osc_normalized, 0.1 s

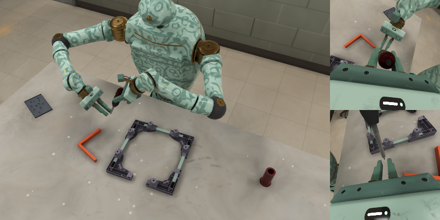R 501 -107 98, 0 80 -60, 100 0 0, 15. L 503 -28 240, 11 -74 -66, -97 -24 11, 32. Base. Camera 1201 548 1134, -60 -30 -74, -44 90 0

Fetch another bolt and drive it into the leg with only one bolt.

[0.018, -0.099, -0.001, -0.044, 0.011, -0.011, 0.73, 0.011, 0.014, 0.009, 0.037, -0.009, -0.046, 0.61, 0.000, 0.000, 0.000]
